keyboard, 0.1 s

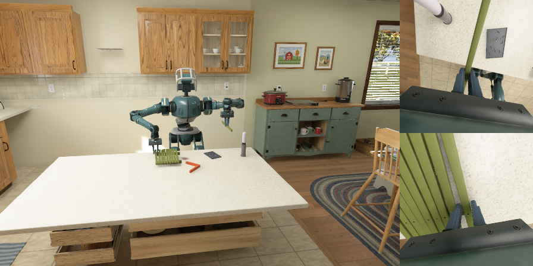R -377 769 1995, 0 100 1, -98 0 -21, 23. L 237 557 2117, 0 100 0, -99 0 -17, 10. Base. Camera 1568, 0 29 96, 100 0 0

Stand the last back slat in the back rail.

R> r1 i1 e1 l3 L> x10
